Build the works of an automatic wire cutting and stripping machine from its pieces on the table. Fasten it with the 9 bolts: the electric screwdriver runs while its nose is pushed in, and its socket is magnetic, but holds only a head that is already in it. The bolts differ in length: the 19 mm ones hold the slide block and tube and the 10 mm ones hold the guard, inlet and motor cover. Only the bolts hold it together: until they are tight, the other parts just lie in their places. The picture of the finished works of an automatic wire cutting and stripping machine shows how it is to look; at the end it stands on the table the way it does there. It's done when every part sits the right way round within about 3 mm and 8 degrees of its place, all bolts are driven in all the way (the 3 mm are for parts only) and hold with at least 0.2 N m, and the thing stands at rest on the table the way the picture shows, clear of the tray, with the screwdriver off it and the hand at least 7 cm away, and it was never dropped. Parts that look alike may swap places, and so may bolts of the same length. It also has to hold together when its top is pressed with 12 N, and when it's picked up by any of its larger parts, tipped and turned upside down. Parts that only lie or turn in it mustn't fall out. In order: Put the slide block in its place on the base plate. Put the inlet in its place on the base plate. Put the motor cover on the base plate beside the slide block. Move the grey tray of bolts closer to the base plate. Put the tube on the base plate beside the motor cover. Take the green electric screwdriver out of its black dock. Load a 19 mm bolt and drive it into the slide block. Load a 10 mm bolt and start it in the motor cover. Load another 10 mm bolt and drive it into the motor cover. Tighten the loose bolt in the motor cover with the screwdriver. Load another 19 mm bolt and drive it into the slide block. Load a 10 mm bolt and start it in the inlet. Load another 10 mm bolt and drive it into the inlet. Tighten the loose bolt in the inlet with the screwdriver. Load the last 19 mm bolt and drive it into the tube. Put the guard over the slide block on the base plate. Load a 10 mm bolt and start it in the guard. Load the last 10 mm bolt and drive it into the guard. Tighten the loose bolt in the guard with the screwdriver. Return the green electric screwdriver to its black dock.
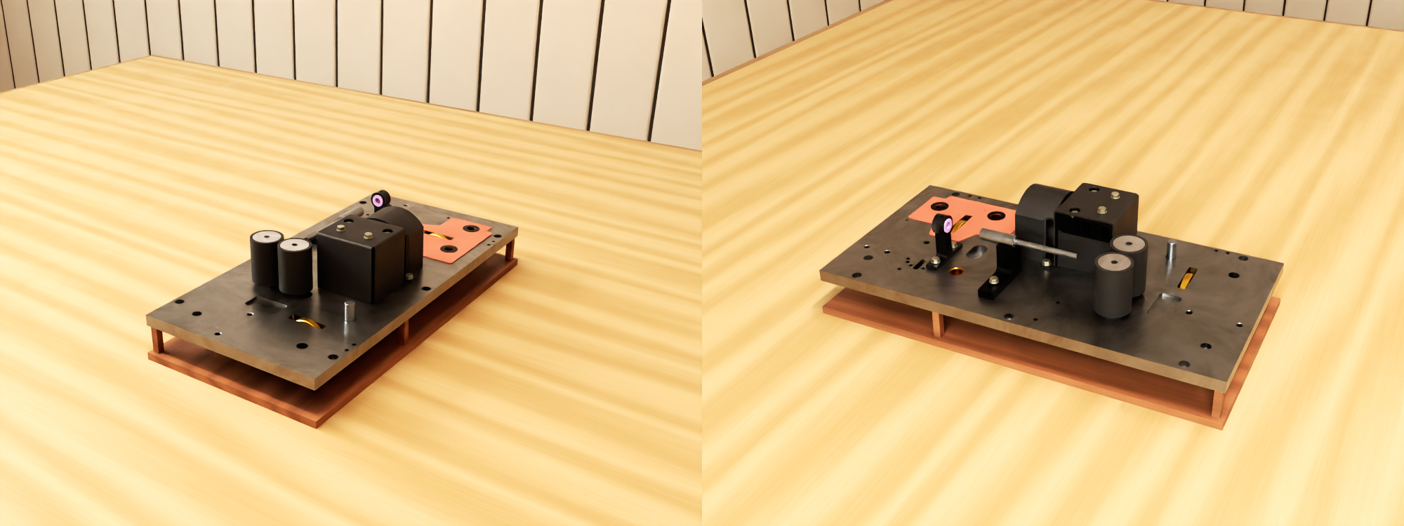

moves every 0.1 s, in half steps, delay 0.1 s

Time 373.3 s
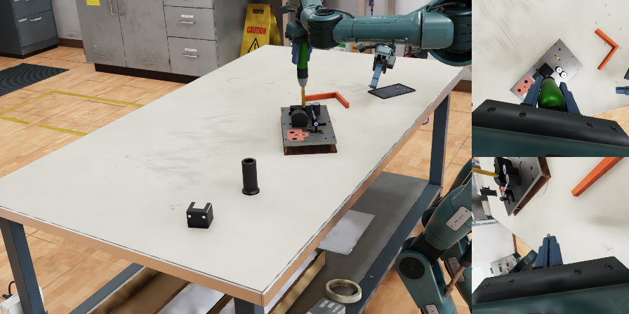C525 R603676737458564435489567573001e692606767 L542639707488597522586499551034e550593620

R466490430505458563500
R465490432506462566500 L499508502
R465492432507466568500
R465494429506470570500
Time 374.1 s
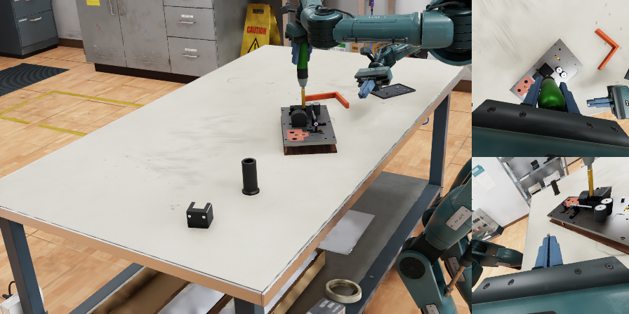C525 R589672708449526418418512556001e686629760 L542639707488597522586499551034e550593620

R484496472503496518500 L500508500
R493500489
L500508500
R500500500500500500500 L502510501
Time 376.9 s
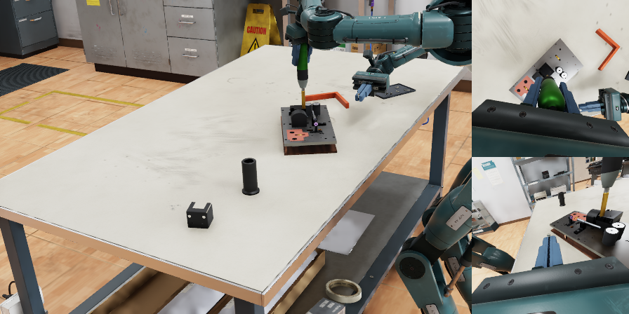C525 R586671704448521417415500553001e684631758 L542640707488597522586499552034e550594620

hold
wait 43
L499498502
L499484502
L500464500
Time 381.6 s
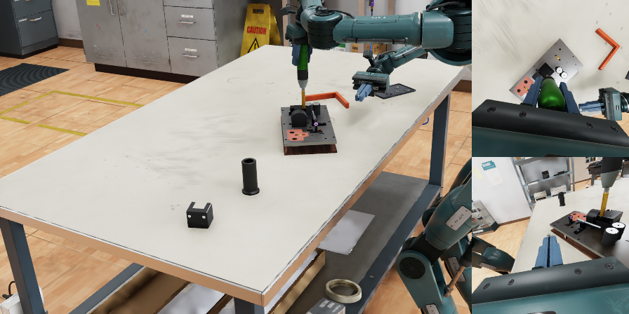C525 R586672704448521417415500553001e684631758 L542640707488597522586499551034e550593620

L505440499500502500500
L530434496500512500500
L558438499500524500500
L576452500498532499500
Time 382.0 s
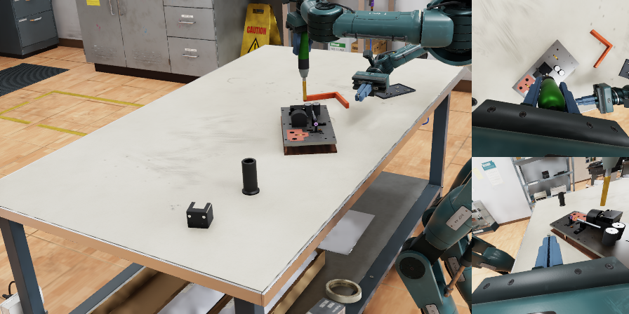C525 R586671704448521417415500553001e684631758 L546628707490597523589499546034e550587620

L587468501498534499500
L595480504500536500500
L599488504500536500500
L600496502500534500500
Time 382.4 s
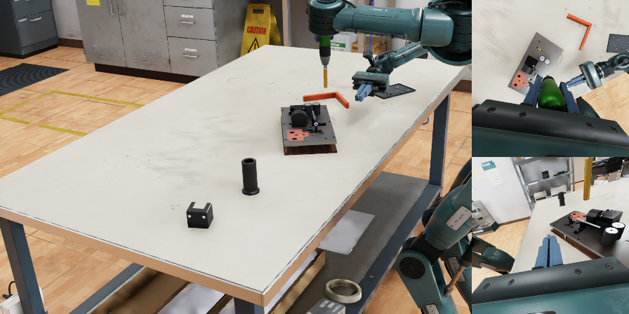C525 R586671704448521417415500553001e684631758 L568622707497597524598499518034e551585623

L597502500500534500500
L577514498501528498500
L552522498501520498500
L526518499500510500500
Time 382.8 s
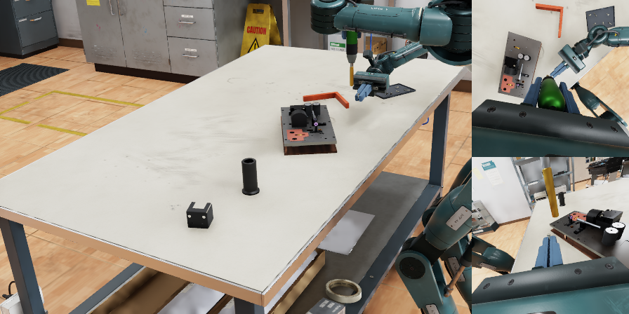C525 R586671704448521417415500553001e684631758 L584624707501597525600499499034e553587626

L509506501
hold
hold
hold
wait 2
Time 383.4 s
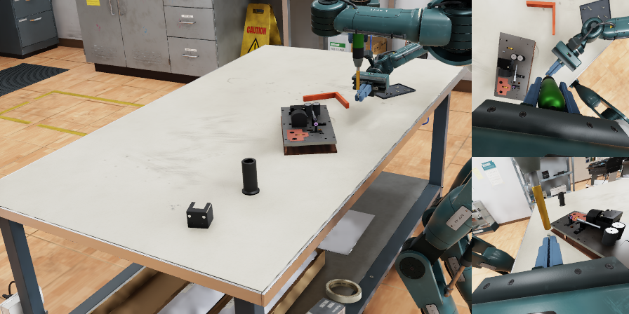C525 R586671704448521417415500553001e684631758 L586626707502597525600499496034e553587627

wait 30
L501506498
L503518495
L501518494
R500498500 L500510496
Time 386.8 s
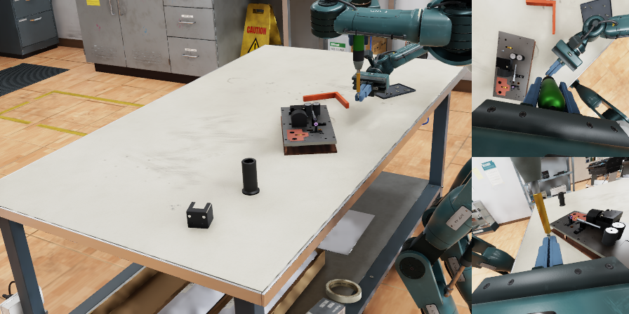C525 R586671704448521417415500553001e684631758 L586629706502597525600499496034e552589626

L500504500
L499502502
hold
hold
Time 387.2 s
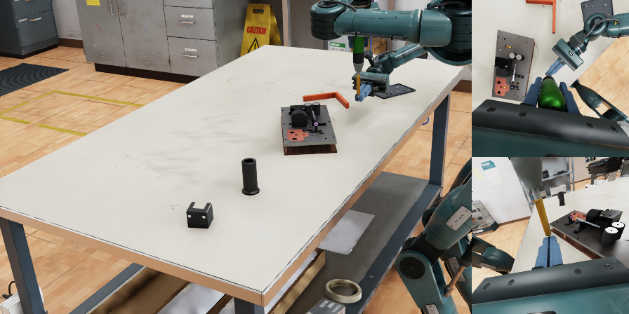C525 R586672704448522418416500554001e684631758 L586630707502597525600499496034e552590626

L498500499
L499500497
L502500497
L504502498
R500498500499500502500 L504500500
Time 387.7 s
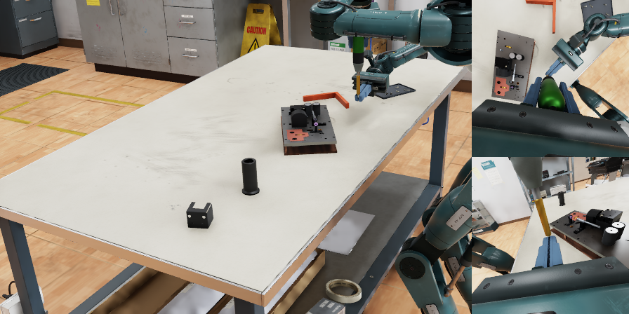C525 R586672704448522417415500553001e684631759 L586630706502597525600499496034e552590626

L503500502
L502500504
L501500503
L499500502501486498500
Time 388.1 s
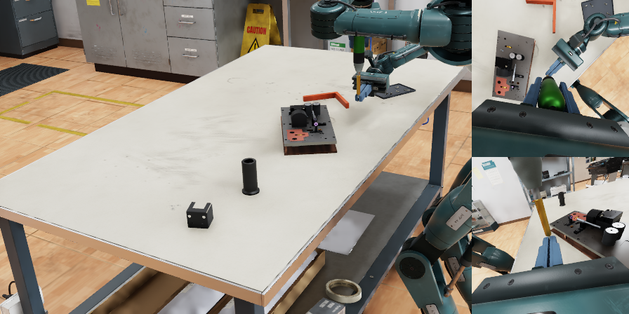C525 R586672704448521417415500553001e684631758 L587630707501597524600500496034e553589627

L497502498501468498500
L497500498501454498500
L497500498500448500500
L497500498500446500500
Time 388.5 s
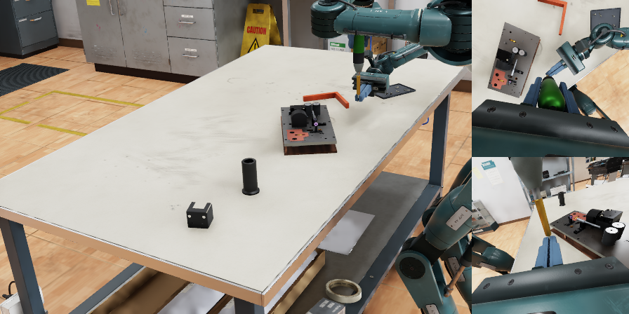C525 R586671704448521417415500553001e684631758 L586630706494597524596500527034e553588628

L497500498500446500500
L498498499501444498500
L498498499501444498500
L498498499500444500500
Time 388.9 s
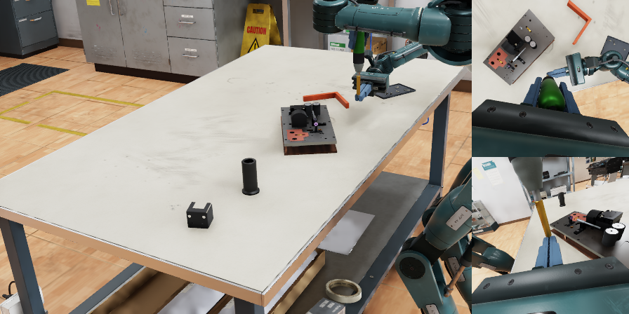C525 R586671704448521417415500553001e684631758 L585630706486597520580500560034e555586631

L499498497501444498500
L498498496501446498500
L499498495501446498500
L500498496500454500500
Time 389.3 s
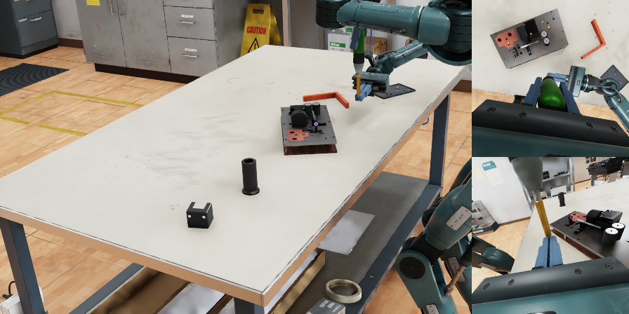C525 R586671704448521417415500553001e684631758 L584630705479597512549500587034e557584635

L499498497500464500500
L500498500501492498500e501482498
L499498502501524498500
L501496503501546498500
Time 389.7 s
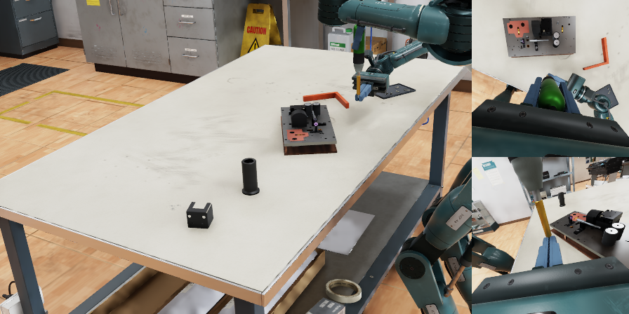C525 R586671704448521417415500553001e684631758 L584630705478597510539500592034e558582635

L502498504500554500500
L502498504500556500500
L503498502501554498500
L503498502501552498500
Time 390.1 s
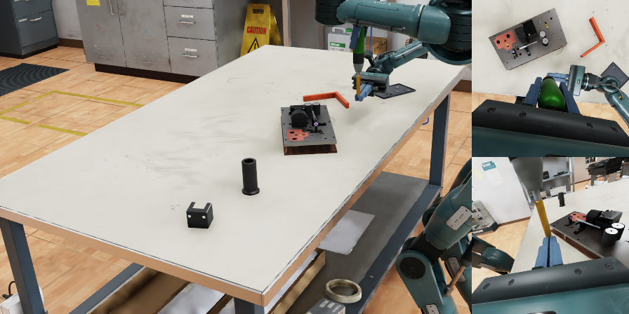C525 R586671704448521417416500554001e684631758 L584630706483597517569500572034e555583631

L506500501500548500500
L504500500500530500500
L501500498500506500500
L500500500
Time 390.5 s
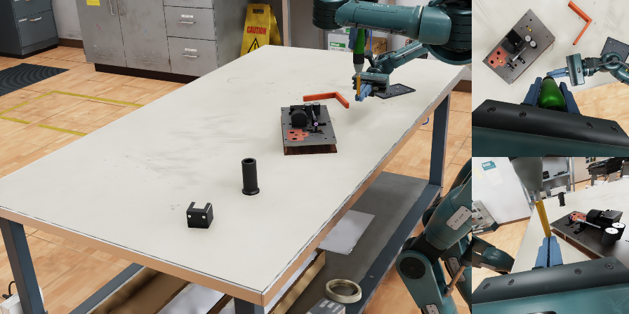C525 R586671704448521417415500553001e684631758 L585630706488597522586499551034e554584629

L500500500
hold
hold
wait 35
R500500500500500500514
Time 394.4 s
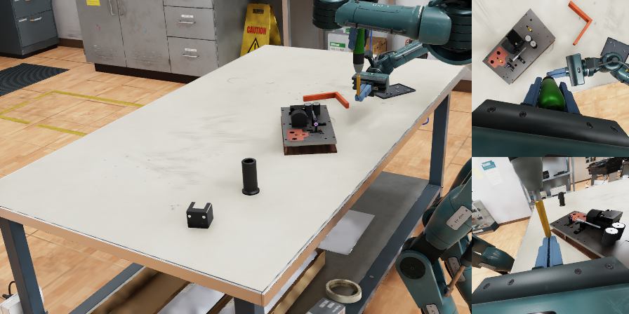C525 R586671704448521417415500553001e684631758 L585630706488597521585499552034e554584629

R500500500500500500508
hold
hold
R506500506 L500490500
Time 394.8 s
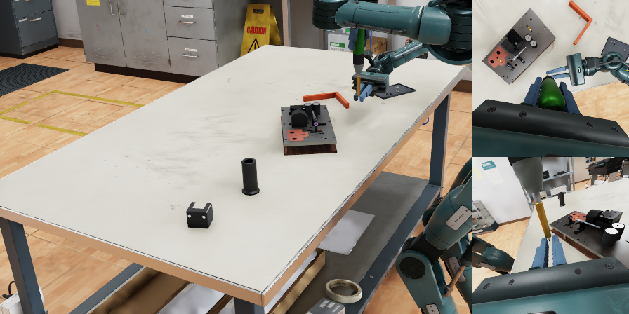C525 R586671704448521417415500553009e684631758 L585631706488597521585499552034e554584629

R516496521499500497500 L501476503
R524496534498502487500e519474515 L492464502500494500500
R528498544493508468500 L473460498498482499500
R527502545490514448504 L447466495499468497500
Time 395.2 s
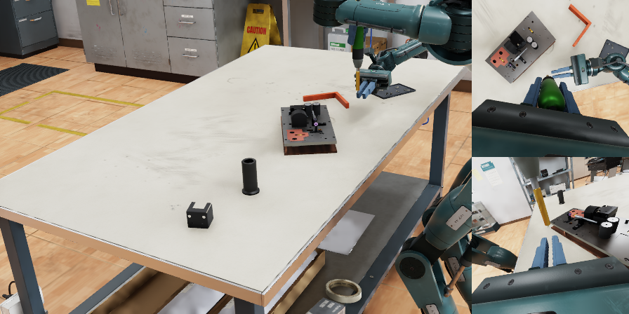C525 R591671712448527419419516557009e688626761 L581623706487597519580499560034e555581629

R527504545488520436500 L421476494499458497500
R526504547489524431500 L405490492498454499500
R527504550489528431500 L403500488498454499500
R526504552489530431503 L404506487498454499500
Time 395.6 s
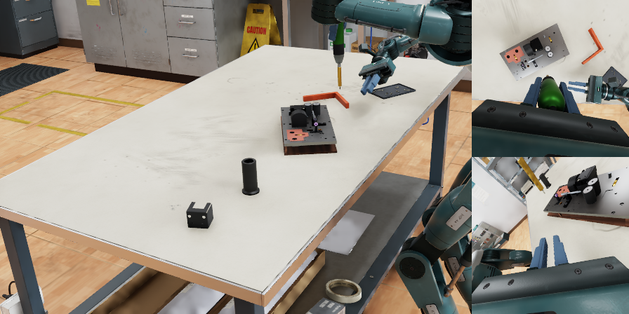C525 R597672722452546425450556566016e691615765 L561622704483598513555499583034e553580625

R526506552488534433500 L406510488499454502500
R525508549489538434500 L412514489499456502500
R525510549493540436500e504458509 L420516491499460502500
R524510551494544439500 L423520493501462503500
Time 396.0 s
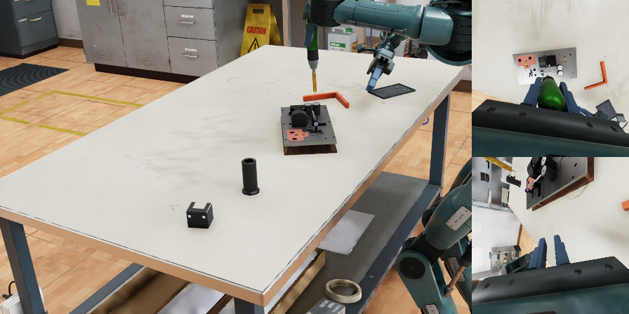C525 R603674733459563435502572569016e692606767 L542626702479598506526500597034e552582624

R523510552494548441500 L427522495502462504500
R525510553494550441503 L433526496502462504500
R526508552496552442500 L440534496500468504500
R528508548499554446500 L456544496501478503500
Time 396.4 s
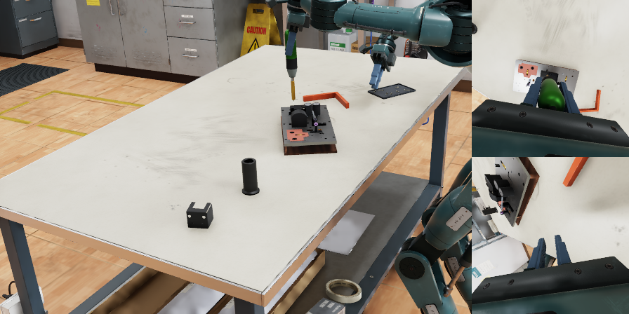C525 R607675743465576445550565558019e693600768 L529632701476597501502500600034e553585626

R528510548501556450500 L481552496
R526510547502560453500 L498554499500498500500
R527510550503562455500e497476501 L504548500
R527510550504562456504 L505534499
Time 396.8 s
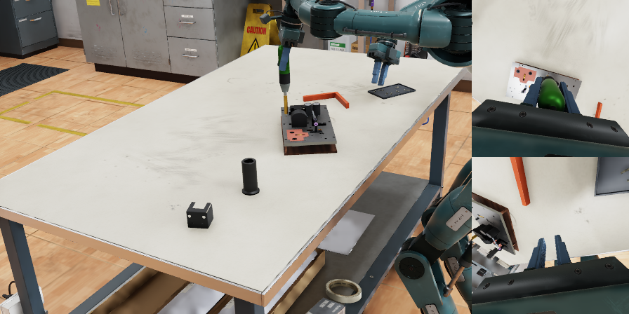C525 R613677754474588460589538526019e694595768 L526644701476597500497500600034e552590626

R523510548507564460500 L505514499
R523512548509566464505
R522512550510566467500
R525514549512568468506 L500496500
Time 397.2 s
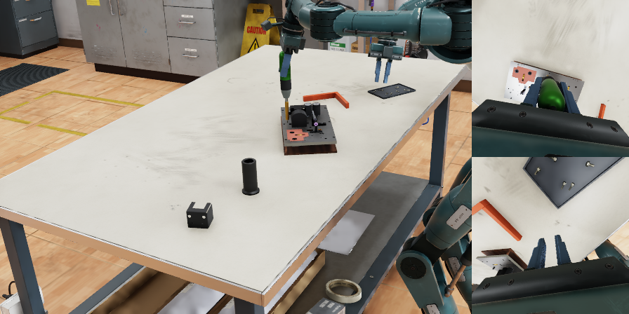C525 R618680765484596476597512481019e693592769 L527646700476597500497499600034e552591626

R524514546514570471500
R521512544517570475500
R520514541517568478500
R519518536517558482500
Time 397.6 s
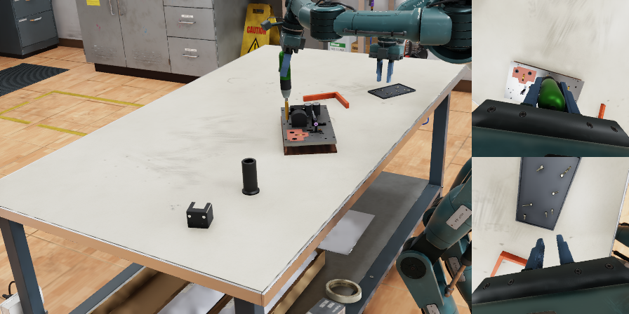C525 R623683774495600493576499435025e690591769 L527646700476597500497499600034e552591626

R514520524513542489500e493510500
R508516514507524495500
R504508505504510498500
hold
